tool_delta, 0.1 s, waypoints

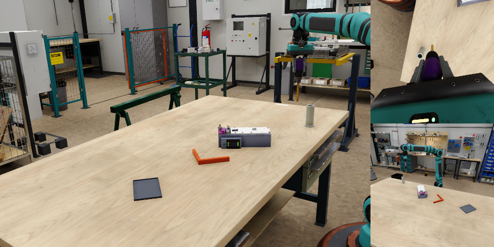R 538 293 1713, 0 100 0, -100 0 2, 34. Base. Camera 1361, -1 30 95, 100 5 0

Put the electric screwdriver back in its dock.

R453429507500499518467 B500499500
